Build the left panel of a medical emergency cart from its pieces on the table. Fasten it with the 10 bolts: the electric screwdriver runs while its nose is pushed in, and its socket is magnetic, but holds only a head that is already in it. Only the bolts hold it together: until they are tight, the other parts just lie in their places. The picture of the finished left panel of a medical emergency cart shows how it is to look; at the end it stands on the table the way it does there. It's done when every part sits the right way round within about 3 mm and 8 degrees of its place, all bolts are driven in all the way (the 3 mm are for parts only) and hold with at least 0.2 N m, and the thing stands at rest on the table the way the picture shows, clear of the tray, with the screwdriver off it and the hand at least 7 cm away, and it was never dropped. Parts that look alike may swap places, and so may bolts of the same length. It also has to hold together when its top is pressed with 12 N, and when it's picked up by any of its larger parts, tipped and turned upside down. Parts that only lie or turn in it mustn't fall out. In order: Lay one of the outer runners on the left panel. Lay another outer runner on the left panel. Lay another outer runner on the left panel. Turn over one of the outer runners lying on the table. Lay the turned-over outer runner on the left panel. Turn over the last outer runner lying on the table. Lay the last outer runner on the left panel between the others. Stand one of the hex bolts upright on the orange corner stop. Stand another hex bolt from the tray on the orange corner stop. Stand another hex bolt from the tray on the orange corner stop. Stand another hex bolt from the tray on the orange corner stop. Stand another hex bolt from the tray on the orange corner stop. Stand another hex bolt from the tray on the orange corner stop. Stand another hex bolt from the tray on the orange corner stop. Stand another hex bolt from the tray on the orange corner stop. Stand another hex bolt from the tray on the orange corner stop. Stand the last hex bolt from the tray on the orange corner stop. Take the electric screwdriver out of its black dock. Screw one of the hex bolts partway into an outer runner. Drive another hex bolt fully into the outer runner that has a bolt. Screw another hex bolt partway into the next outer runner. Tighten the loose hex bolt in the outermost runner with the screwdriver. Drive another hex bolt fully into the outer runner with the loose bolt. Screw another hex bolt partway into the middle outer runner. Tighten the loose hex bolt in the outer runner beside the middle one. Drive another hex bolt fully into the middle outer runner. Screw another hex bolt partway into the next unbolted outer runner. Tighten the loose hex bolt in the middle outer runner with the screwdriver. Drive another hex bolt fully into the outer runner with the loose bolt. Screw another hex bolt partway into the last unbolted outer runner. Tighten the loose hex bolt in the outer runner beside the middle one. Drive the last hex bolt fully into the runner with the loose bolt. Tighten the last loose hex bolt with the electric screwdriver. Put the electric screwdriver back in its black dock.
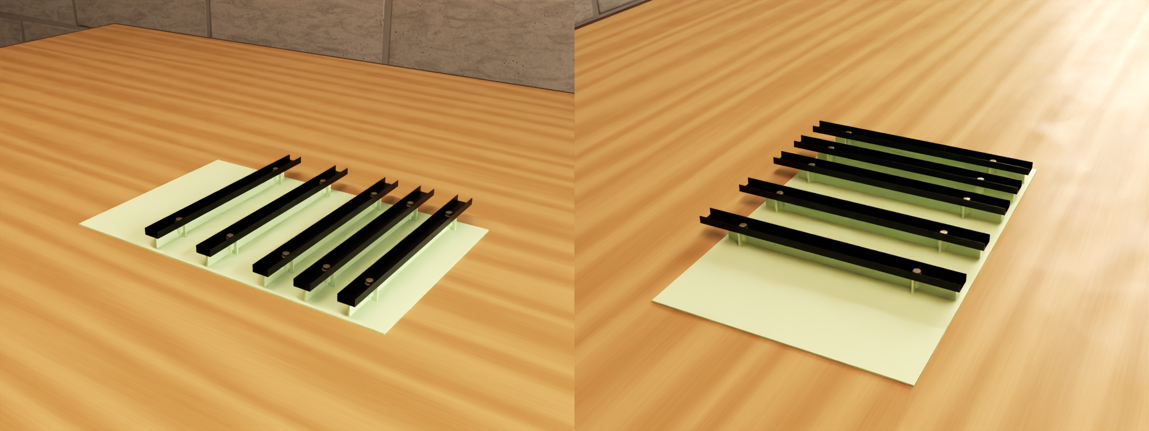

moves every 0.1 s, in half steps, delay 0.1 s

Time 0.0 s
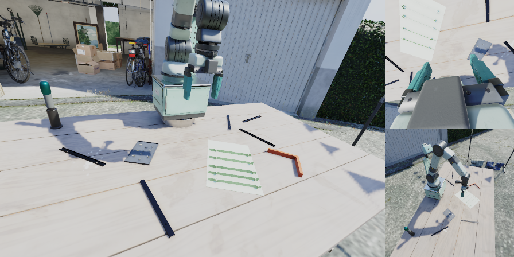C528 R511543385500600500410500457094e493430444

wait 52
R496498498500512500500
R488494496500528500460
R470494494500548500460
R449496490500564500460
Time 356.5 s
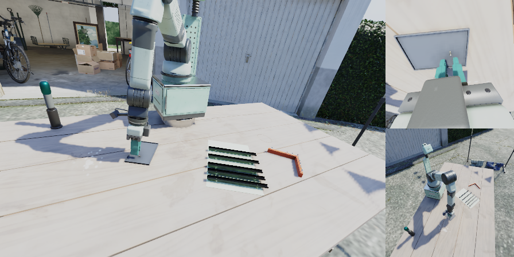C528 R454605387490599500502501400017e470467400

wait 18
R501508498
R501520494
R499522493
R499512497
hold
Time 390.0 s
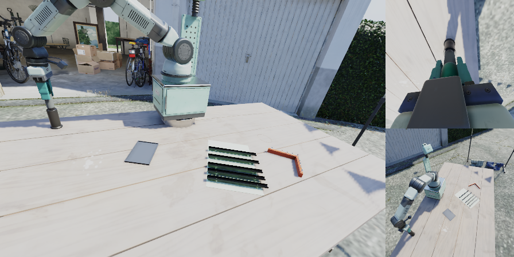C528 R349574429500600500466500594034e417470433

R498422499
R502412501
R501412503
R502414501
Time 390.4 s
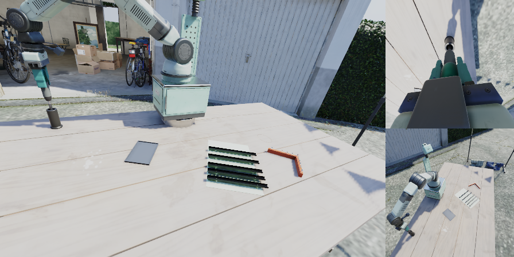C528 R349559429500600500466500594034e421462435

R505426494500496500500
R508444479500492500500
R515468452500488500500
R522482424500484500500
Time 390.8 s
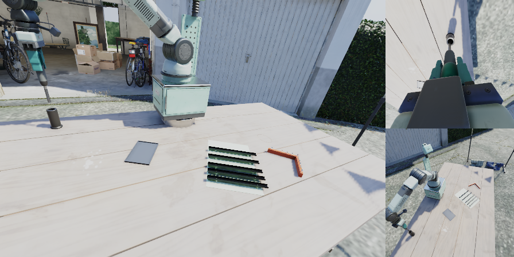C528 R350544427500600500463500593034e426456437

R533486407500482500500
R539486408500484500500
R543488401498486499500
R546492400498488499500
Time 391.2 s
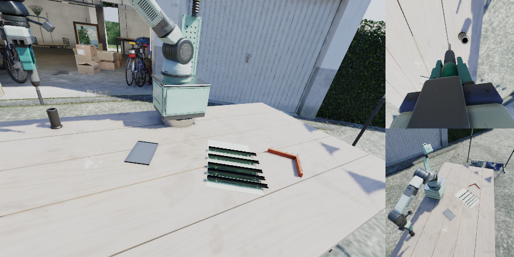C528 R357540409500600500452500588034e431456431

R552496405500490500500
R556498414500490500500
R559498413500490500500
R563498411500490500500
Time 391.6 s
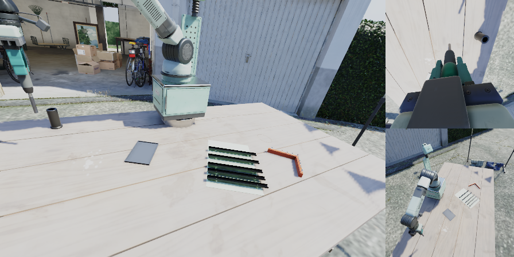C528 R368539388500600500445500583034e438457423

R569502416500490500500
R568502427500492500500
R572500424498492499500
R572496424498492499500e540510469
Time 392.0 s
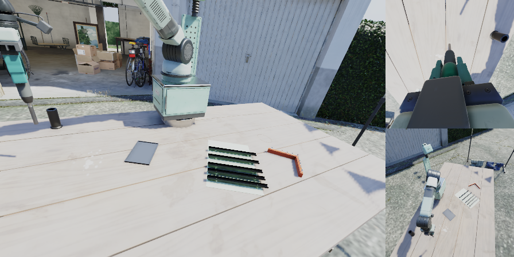C528 R384540368500600500438500579034e447458415

R581496424500492500500
R583498428500492500500
R581502431500492500500
R582504434500492500500
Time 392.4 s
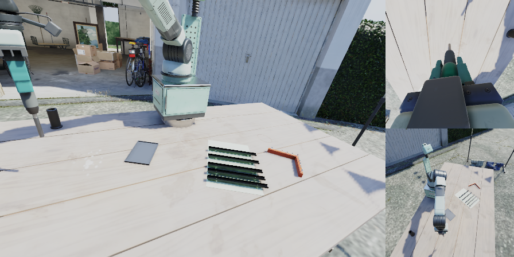C528 R402540351500600500434500575034e457461408

R587502438500492500500
R590500445500492500500
R595500449500492500500
R595500454498494499500
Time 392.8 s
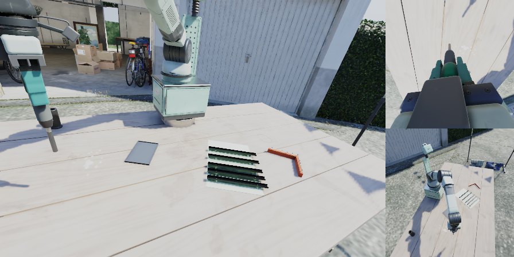C528 R422541337500600500429500571034e466463404

R598500455498494499500
R600500456500492500500
R598498460500492500500
R598498464500494500500
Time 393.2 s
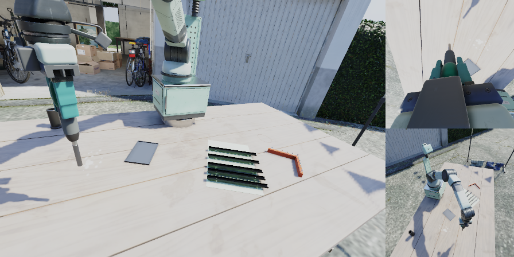C528 R443541327500600500425500567034e476465400

R598502471500494500500
R602504475500492500500
R606502481500492500500
R601500490500494500500
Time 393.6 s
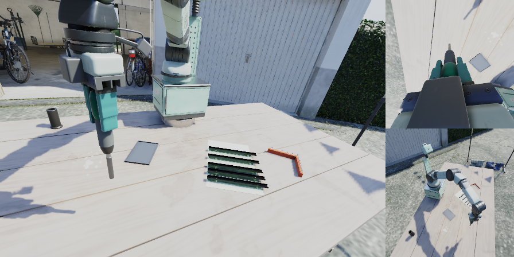C528 R463541321500600500422500563034e484467399

R605500492498494499500
R606502493498494499500
R606502495500494500500
R606502497500492500500
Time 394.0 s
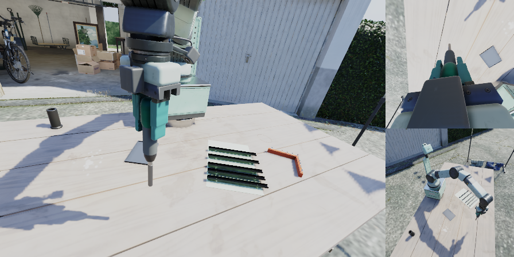C528 R486542319500600499420500559034e495468399

R602502502500492500500
R605504505501494498500
R606506511501494498500
R608504516500494500500
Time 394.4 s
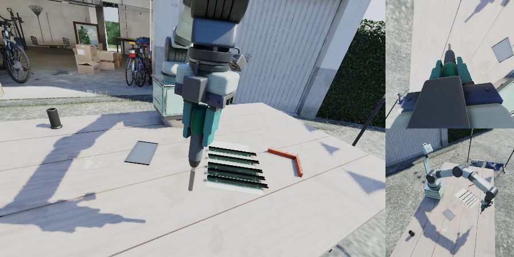C528 R509543319500600500417500555034e505471400

R608502525500494500500
R602502529500492500500
R601504530500492500500
R601504530500494500500
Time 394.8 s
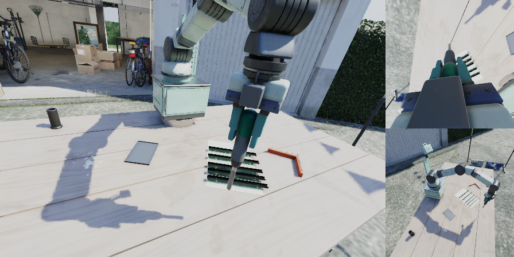C528 R533544324500600500414500551034e516472403

R598500531500494500500
R601498535500492500500
R594498536500494500500
R594502540501494498500
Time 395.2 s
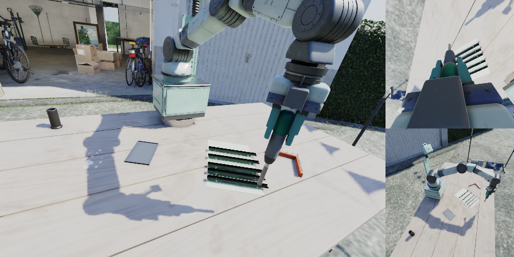C528 R555545331500600500411500546034e526475407

R593506547501492498500
R589508551500492500500
R592514557500494500500
R593518560500494500500
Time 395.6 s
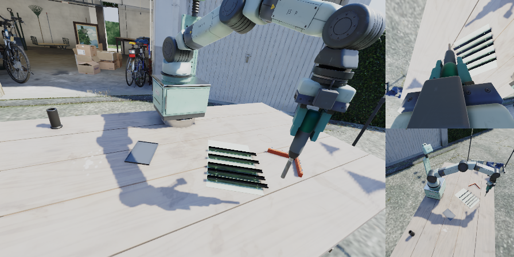C528 R578547343500600500409500541034e538479413

R589516560500492500500
R587514559500492500500
R587520568500492500500
R582524572500492500500
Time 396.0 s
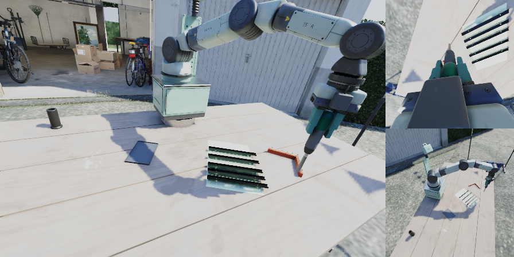C528 R596550354500600500407500536034e545483417

R574524571501492498500
R564526564501494498500
R549534554
R536538540
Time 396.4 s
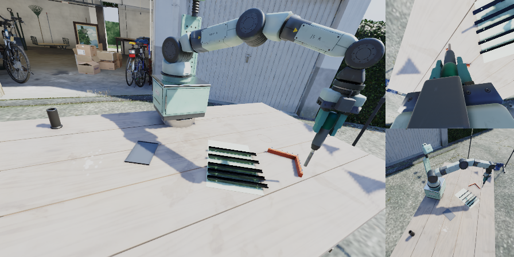C528 R614557371500600500405500531034e555489426

R521534524
R510528512e514516512
R503518504
R499514502
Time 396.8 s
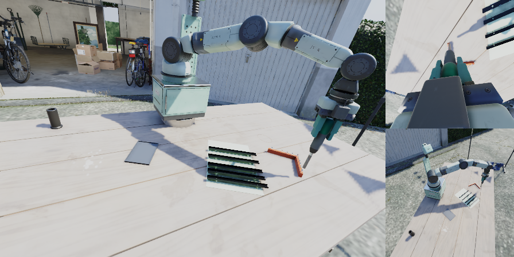C528 R618564375500600501405500531034e557492428

R497508496
R499502497
hold
hold
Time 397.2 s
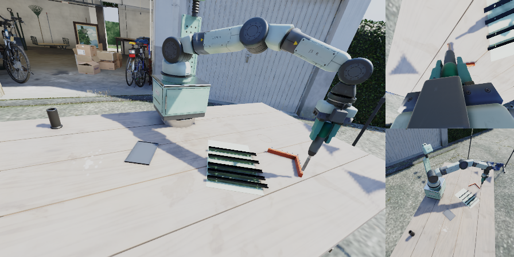C528 R618566375500600501405500531034e558493428

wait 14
R503500504
R511504514
R518508522501500498500
R513506518
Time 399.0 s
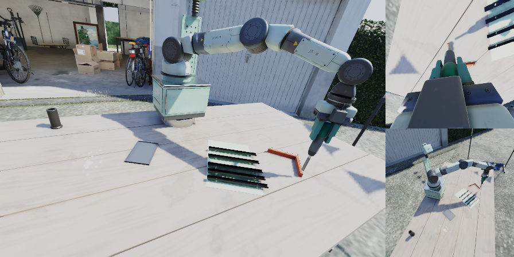C528 R619567377500600501405500531034e558493429

hold
hold
hold
hold
hold
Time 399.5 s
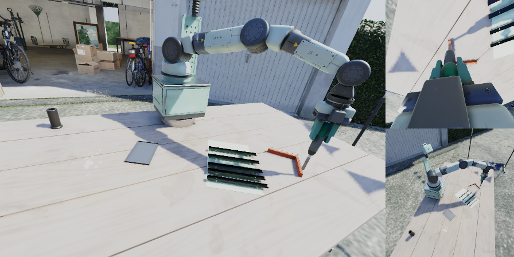C528 R620568379501600501405501531034e559493430

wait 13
R499498497503500499500
hold
hold
hold
hold
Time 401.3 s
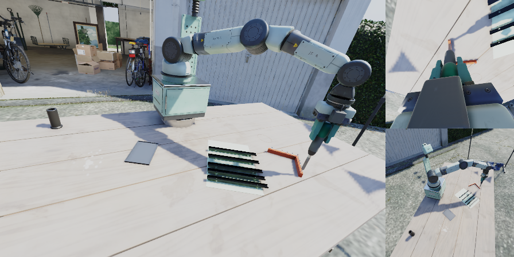C528 R620568378501600502405501531034e559493429

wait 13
R500502500
R500504500
hold
hold
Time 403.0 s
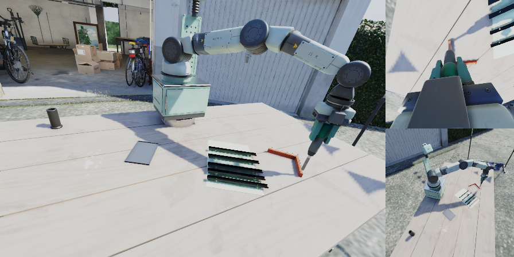C528 R620569378501600502405501531034e559494429

hold
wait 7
R500500500
R500502500
hold
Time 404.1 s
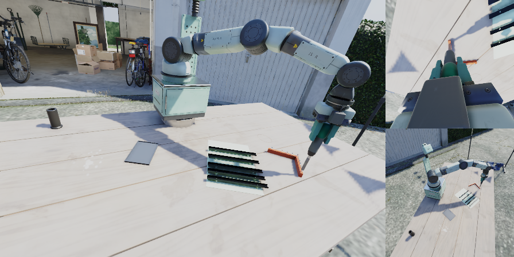C528 R620569378501600502405501531034e559494429

hold
hold
hold
hold
hold
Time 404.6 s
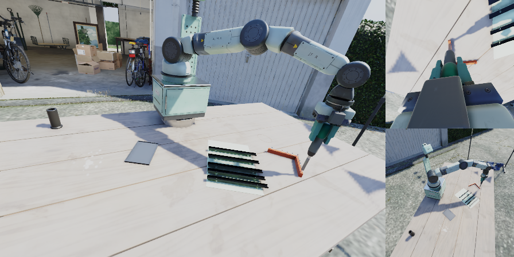C528 R620569378501600502405501531034e559494429

hold
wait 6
R500494500
R498478499
R487462494500496500500
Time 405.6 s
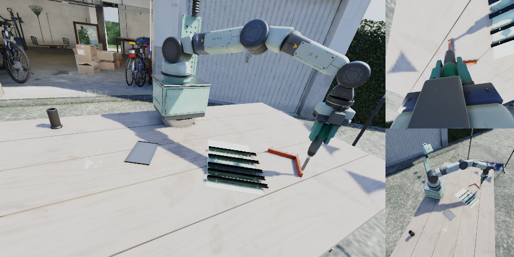C528 R620569378501600502405501531034e559494429

R460458482500492500500
R431466472499488502500
R416478467497488501500
R412488465497488501500
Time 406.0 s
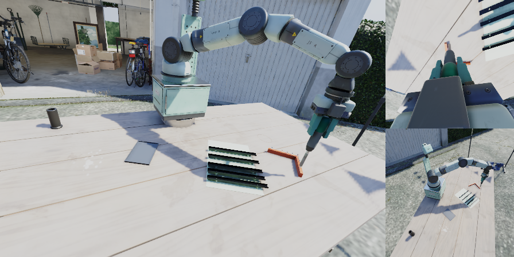C528 R612561375501600502403500525034e555483429

R413492463500490500500
R415492460500492500500
R415494460499492502500
R415500464499490502500
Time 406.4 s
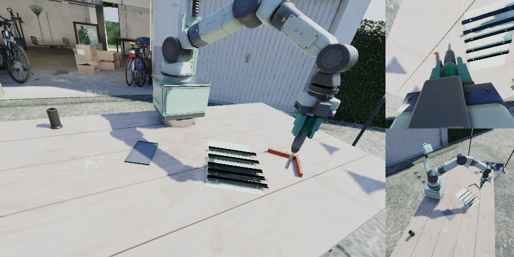C528 R590560366501600501401501517034e544469426

R419506466499492502500
R425512467500494500500
R439518474500496500500
R456520485
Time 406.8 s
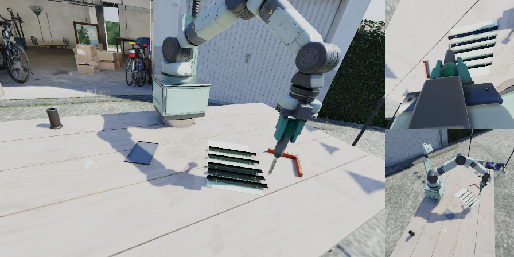C528 R573562359501600500401501511034e537466421

R474522494
R490522497
R496516498
R498508499
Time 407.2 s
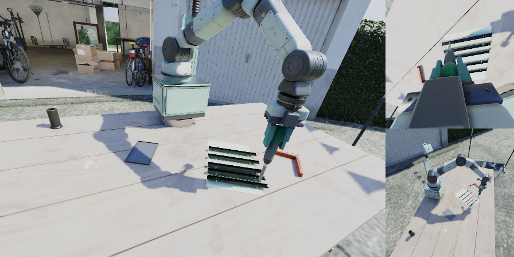C528 R568567357500600500401500511034e536467420

R500506500
hold
R501500498
hold
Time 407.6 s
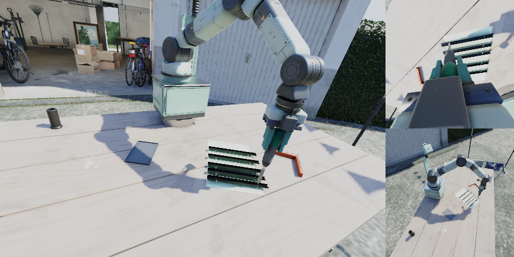C528 R568568357500600500401500511034e536468419

hold
hold
hold
hold
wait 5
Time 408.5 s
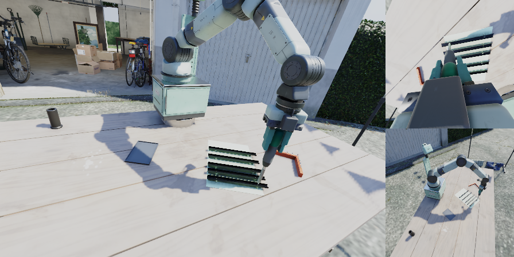C528 R568568357500600500401500511034e536468419

R500500500
R502506501
R504512500501500503500
R504512500
hold
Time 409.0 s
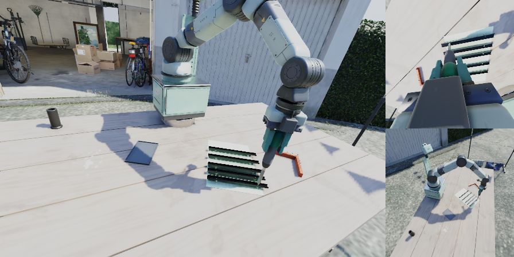C528 R569571357499600501401499511034e537470419

hold
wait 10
R500500500
R500502500
R500504500
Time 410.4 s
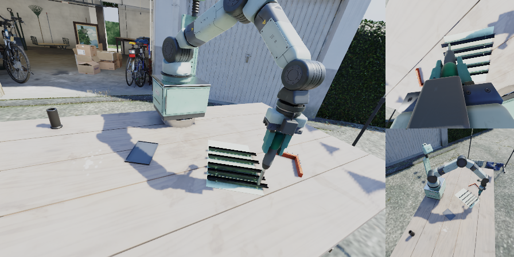C528 R569571357499600500401499511034e538470418

hold
R500500500
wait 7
R500502500
R500506500
R500508500
R498510499
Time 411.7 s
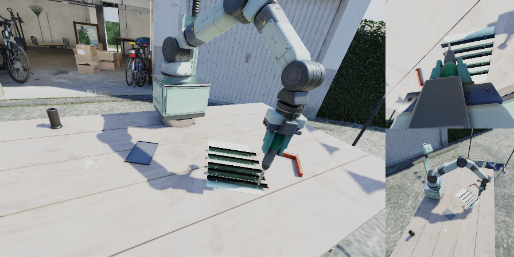C528 R569572357499600501401499511034e538470418

hold
R500506500
R503506499
R503508499
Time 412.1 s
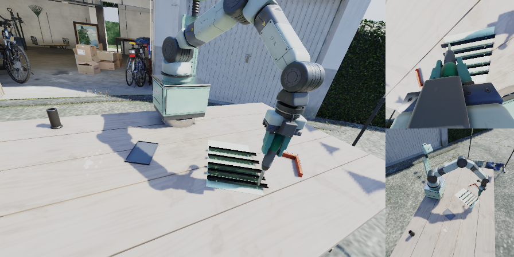C528 R569572357499600501401499511034e538471418

hold
R500506500
hold
hold
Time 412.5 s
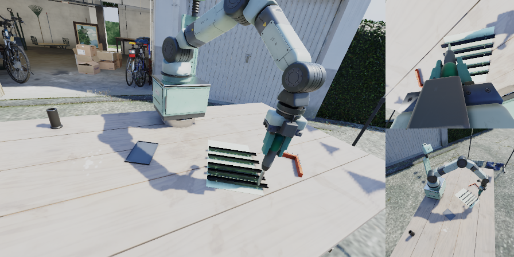C528 R569572357498600501401498511034e538471418

R500508500
hold
R500506500
R500502500
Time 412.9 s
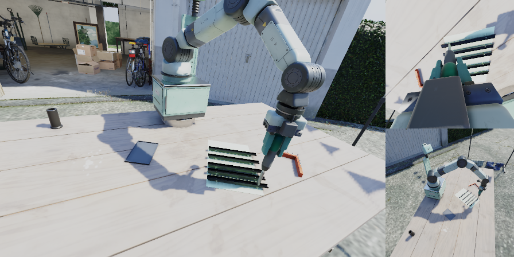C528 R569573357499600501401499511034e538471418

R500500500
R500500500
hold
hold
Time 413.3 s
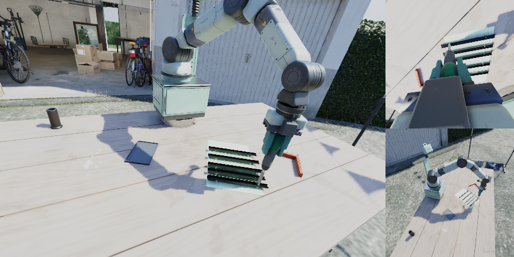C528 R569572357499600501401499511034e538471418

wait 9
R498502499
R493502501500500496500
R487502500498500490500
R479502501498500486500
R474502503497500483500
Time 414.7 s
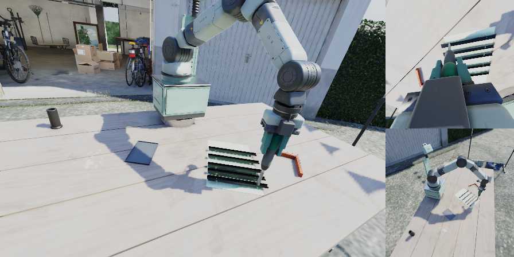C528 R567572357504600500401504511034e533467417

R470504501497500479500
R469506500498500477500
R467508499498500477500
R468510502496500476500
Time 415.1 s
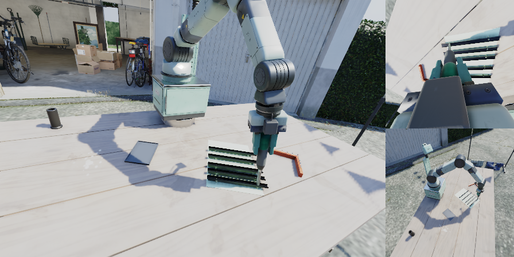C528 R560573357523597499403523511034e519461412

R472510502496500480500
R477508502497502483500
R479510501498502486500
R484508501498500490500
